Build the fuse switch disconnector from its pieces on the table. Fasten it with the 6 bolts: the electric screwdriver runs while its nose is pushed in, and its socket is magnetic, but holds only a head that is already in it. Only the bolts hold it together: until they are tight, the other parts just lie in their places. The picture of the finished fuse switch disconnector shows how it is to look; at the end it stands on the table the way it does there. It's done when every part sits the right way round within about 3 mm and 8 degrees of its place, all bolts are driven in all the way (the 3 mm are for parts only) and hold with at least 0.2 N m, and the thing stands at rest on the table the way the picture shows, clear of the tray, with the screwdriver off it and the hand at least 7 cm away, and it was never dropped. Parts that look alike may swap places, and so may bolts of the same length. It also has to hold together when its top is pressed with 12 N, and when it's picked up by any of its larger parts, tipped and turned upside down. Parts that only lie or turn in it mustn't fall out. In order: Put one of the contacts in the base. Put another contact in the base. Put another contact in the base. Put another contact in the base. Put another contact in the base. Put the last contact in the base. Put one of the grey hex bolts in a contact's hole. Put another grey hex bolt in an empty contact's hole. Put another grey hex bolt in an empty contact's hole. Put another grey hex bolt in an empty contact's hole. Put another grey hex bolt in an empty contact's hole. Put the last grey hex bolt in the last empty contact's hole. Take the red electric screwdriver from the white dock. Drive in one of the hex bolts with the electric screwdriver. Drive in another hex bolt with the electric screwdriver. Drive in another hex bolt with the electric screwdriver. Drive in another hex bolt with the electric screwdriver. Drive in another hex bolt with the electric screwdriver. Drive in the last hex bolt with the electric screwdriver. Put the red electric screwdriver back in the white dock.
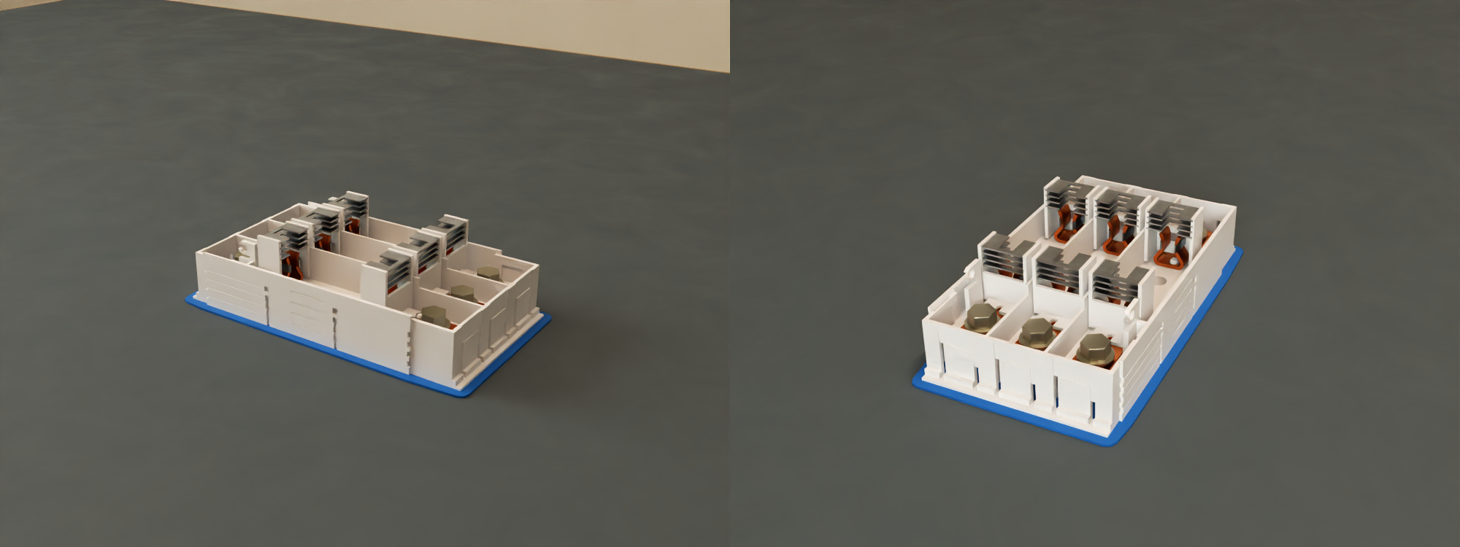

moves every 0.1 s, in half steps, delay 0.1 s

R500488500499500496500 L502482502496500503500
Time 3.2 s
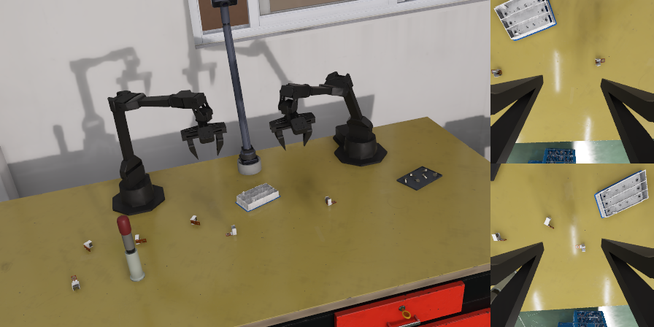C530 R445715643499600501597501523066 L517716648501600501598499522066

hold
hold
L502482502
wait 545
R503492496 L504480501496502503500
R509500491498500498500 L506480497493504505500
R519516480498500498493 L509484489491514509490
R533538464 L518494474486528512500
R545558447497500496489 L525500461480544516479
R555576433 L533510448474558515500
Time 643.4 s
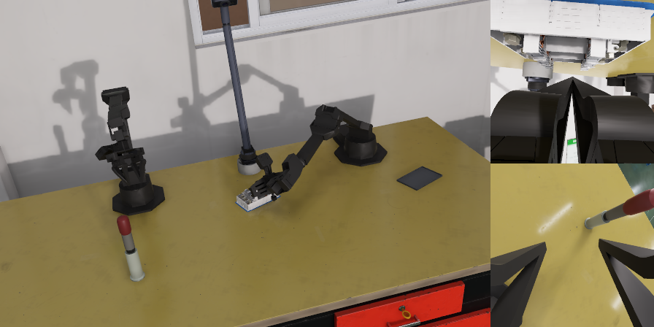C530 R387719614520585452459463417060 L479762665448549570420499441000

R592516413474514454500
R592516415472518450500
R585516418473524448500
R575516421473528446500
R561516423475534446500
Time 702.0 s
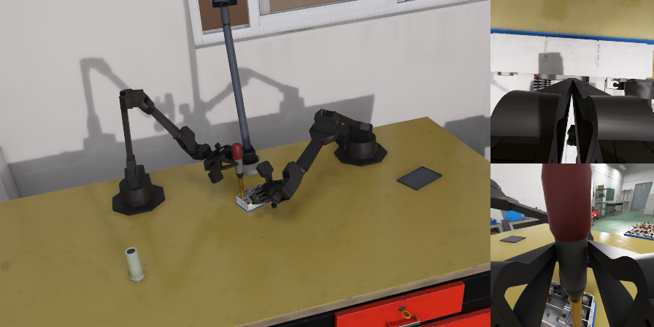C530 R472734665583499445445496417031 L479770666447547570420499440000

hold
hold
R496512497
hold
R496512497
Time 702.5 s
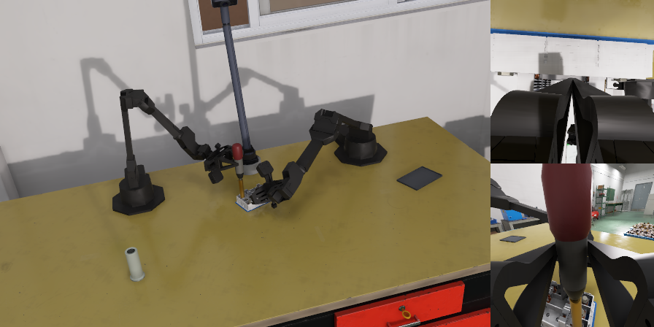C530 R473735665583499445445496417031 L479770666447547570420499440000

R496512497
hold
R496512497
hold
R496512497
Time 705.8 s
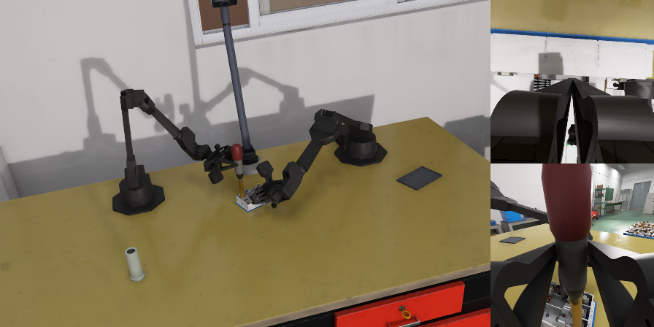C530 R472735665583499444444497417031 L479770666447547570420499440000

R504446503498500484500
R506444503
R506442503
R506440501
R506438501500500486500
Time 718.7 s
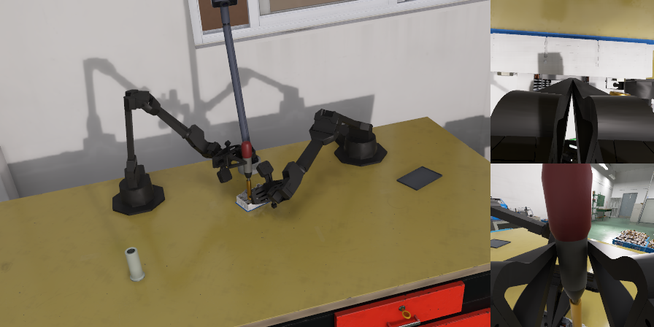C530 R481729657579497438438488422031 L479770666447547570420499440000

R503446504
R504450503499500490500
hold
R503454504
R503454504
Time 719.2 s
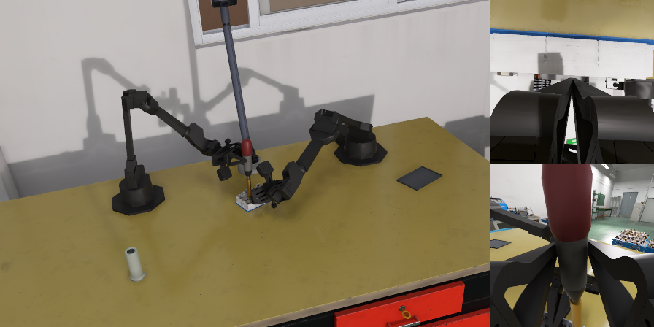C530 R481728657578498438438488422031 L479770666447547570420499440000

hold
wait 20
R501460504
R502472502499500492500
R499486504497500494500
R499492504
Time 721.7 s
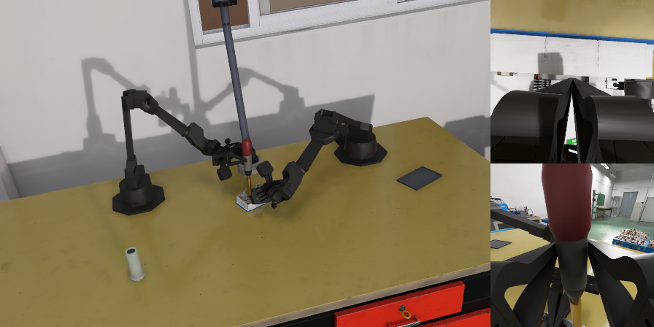C530 R481727657578498438438488422031 L479770666447547570420499440000

R497500508497498494500
R497506508
R497506510497496494500
R497504508497498494500
R499500506
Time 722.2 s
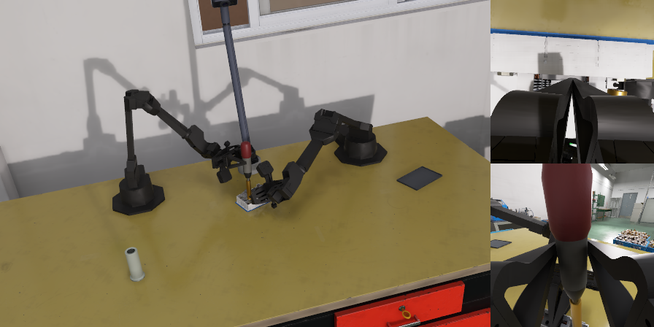C530 R480730658579496438438489422031 L479770666447547570420499440000

R501496506
R501494504
R500492502
R498492498499500496500
R499494494
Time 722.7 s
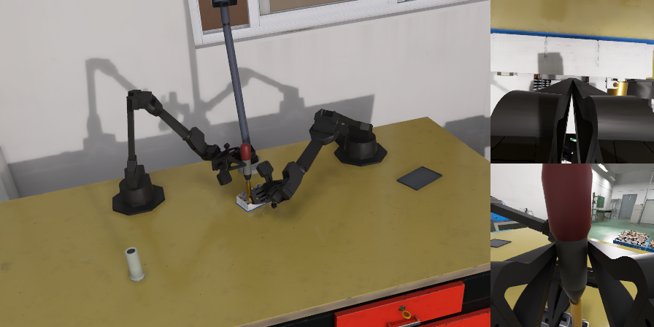C530 R480732658579495438438488422031 L479770666447547570420499440000

R497494490
R496494485500502498500
R494494483500504498500
R494494481
R494494481500506498500
hold
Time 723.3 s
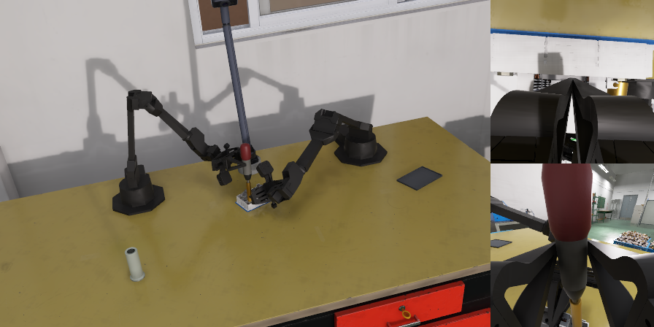C530 R480732658579495439439488422031 L479770666447547570420499440000

hold
hold
hold
R496494483
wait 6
R496498483500504500500
R496504481502504500500
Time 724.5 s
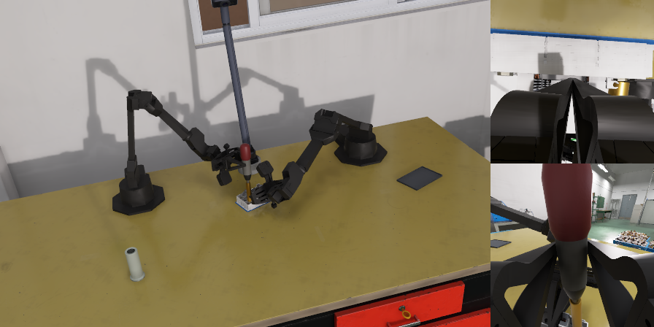C530 R480732657579495438438489422031 L479770666447547570420499440000

R496508481502504502500
R496512483501504504500
R496512483
R496514485
R494514485501504504500
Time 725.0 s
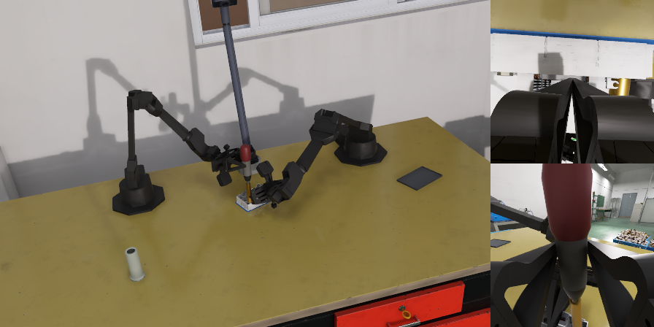C530 R480733657578496438438490422031 L478770666447547570420499440000

R494510485
R494508485497504506500
hold
hold
hold
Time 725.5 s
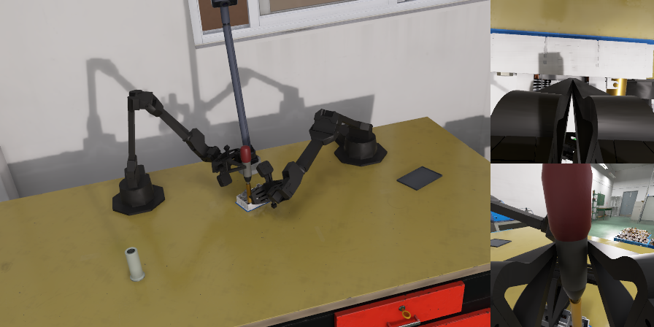C530 R480734657579497438438490422031 L478770666447547570420499440000

hold
hold
hold
hold
hold
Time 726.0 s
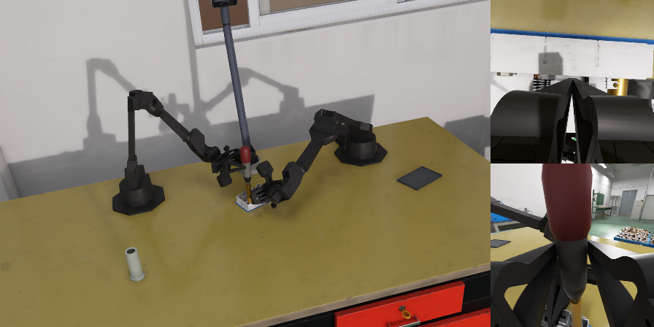C530 R480734656578497438438491422031 L478770666447547570420499440000

hold
R495502489495504505500
R493494489498502502500
R493486489500502498500
R494482487503502496500
R496480485503502494500
R496478487503500494500
R497474490503500492500
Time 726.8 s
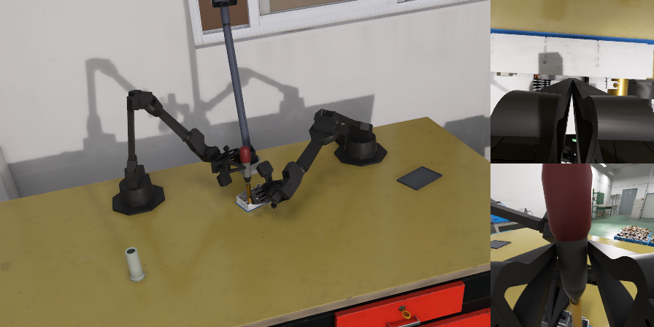C530 R479734656578497438438493422031 L478770666447547570420499440000

R497470490503500490500
R497468490503500490500
R497468492503500490500
R497472492503500490500
R499486494503500494500
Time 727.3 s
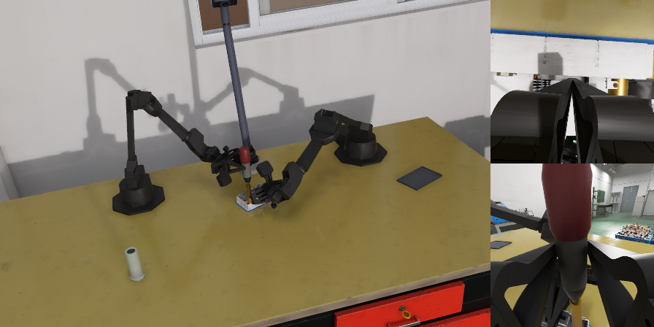C530 R479734655578499438438495422031 L478770666447547570420499440000

R499498496502500498500
R499502496502500500500
R499506496
R497510496
R497512496502500502500
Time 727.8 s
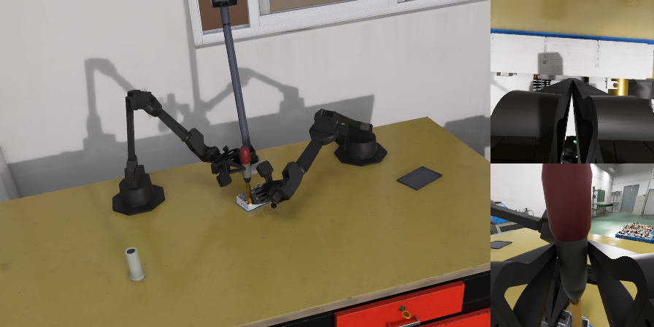C530 R479734655579499438438495421031 L478770666447547570420499440000

R496512497
R498512498502500502500
hold
hold
R496510497
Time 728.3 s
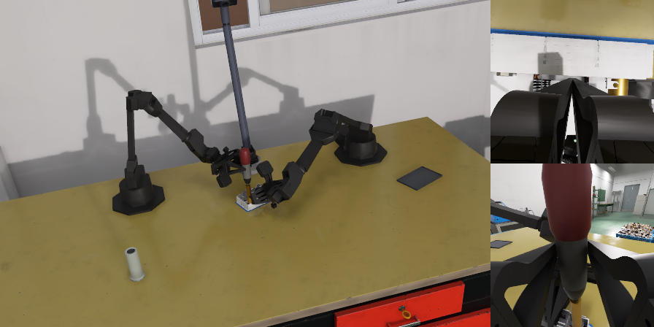C530 R479735655579499438438495421031 L478770666447547570420499440000

R496510497
hold
R496512497
hold
hold
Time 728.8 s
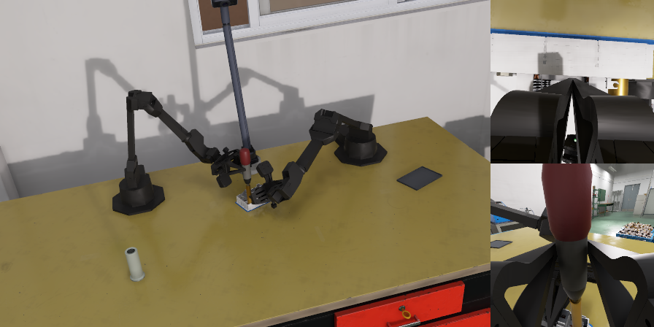C530 R479735655579499439439496421031 L478770666447547570420499440000

hold
R496512497
hold
hold
R496512497
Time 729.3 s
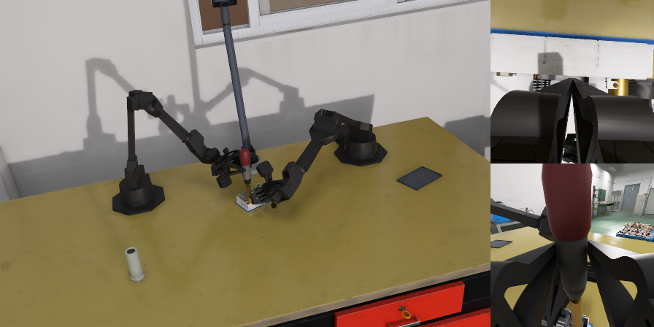C530 R479735655579499439439496421031 L478770666447547570420499440000

hold
hold
R498512500
hold
R498512500
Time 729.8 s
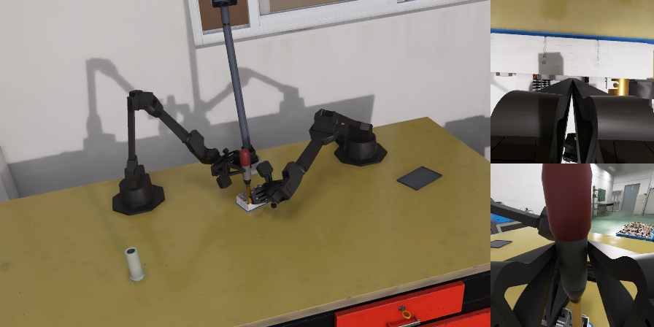C530 R479736654579499439439496421031 L478770666447547570420499440000

hold
hold
R498512498
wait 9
R498508498
R496498497502500500500
R496486497503500496500
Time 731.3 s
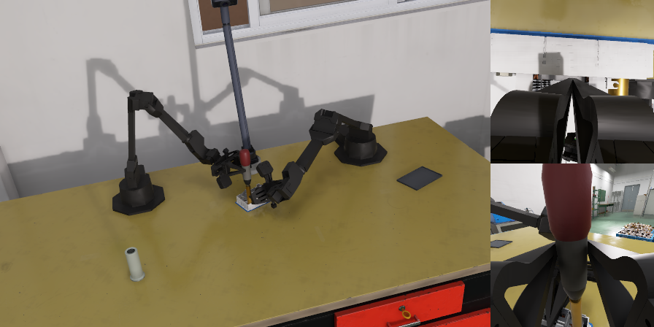C530 R479736655579499439439496421031 L478770666447547570420499440000

R500476498501500494500
R502470498501502492500
R503468496501502490500
R503462496499502490500
R504458499500500488500
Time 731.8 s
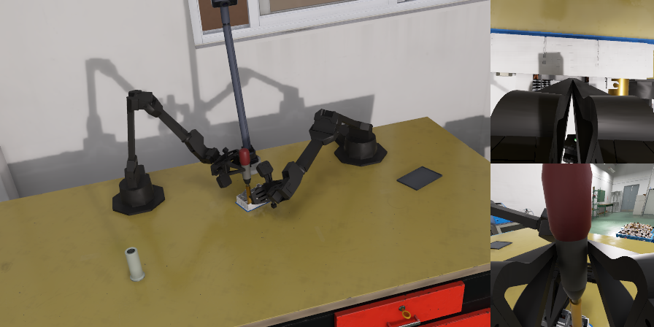C530 R479735655579498438438496421031 L478770666447547570420499440000

R506454501498500488500
R506450501498500486500
R506446501
R506442501498502484500
R506438501
R508436503496500483500
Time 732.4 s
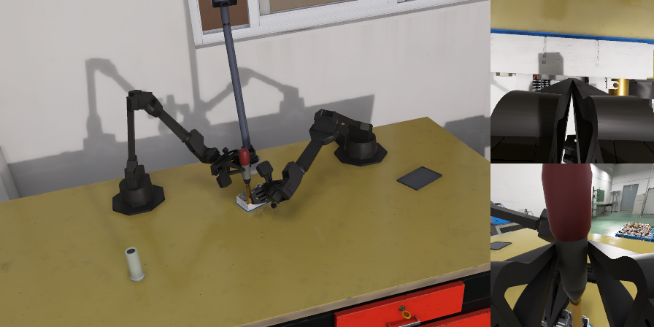C530 R479735654578499438438497422031 L478770666447547570420499440000

R508432503
R506426503
R506424501498498486500
R504426499
R502440498499500490500
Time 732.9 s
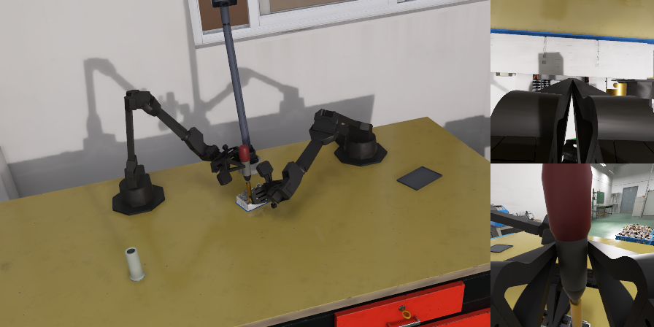C530 R479731655579497438438497422031 L478770666447547570420499440000

hold
R502452498
R502454498499500490500
hold
hold
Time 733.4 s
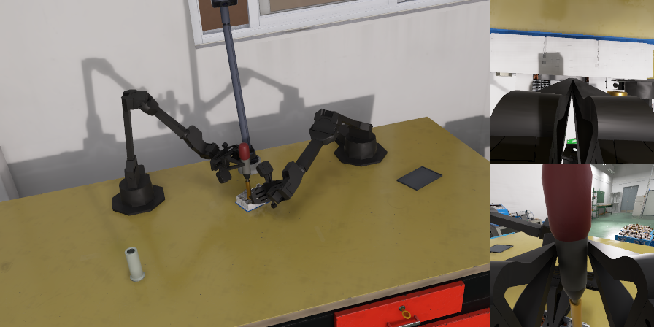C530 R479730655579498438438496422031 L478770666447547570420499440000

R502454498500500488500
hold
hold
hold
hold
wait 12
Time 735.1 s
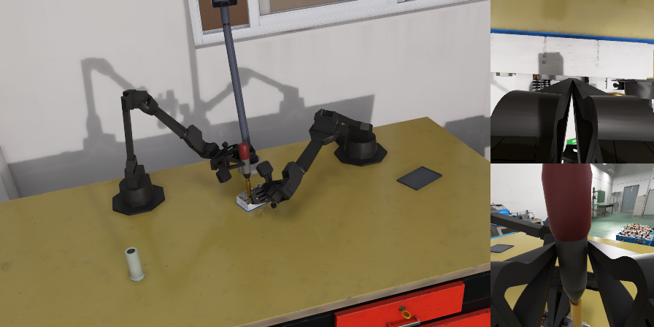C530 R479729655579498438438496421031 L478770666447547570420499440000

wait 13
R502458498
hold
hold
hold
R502452498
R500446498
R494434503
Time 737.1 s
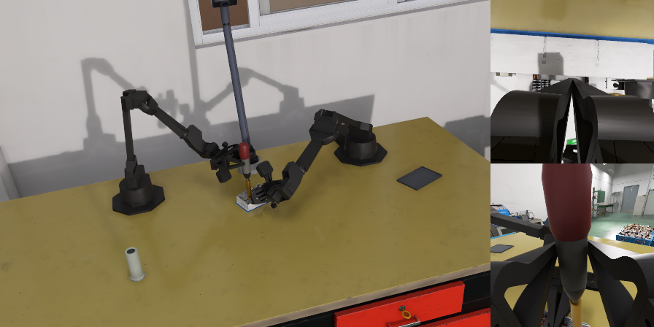C530 R479729655579498438438496421031 L478770666447547570420499440000

R483422510497500490500
R463406523
R438398538495496489500
R411398549
R395404551
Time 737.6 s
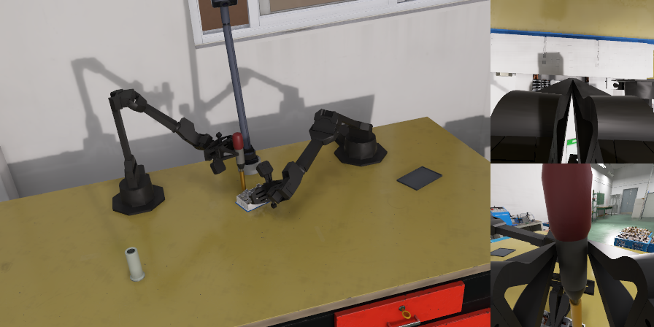C530 R473718658579496438438495421031 L478770666447547570420499440000

R393418546499494492500
R408434542501492492500
R462454543501488496500
R522470549498486498500
R577484544496486497500
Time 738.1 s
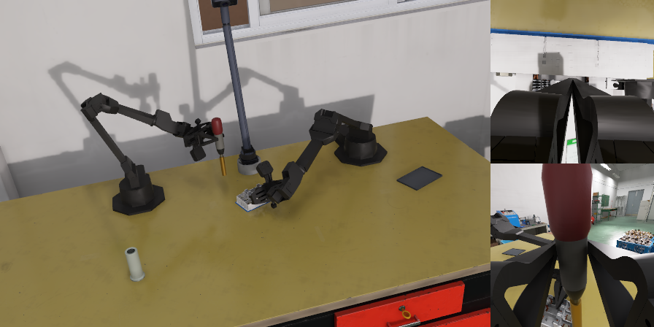C530 R458708668582495443442494418031 L478770666447547570420498440000

R614488535497488496500
R632498521497492494500 L508522501499500492500
R638508508497494494500
R637520498
R632528493497496494500
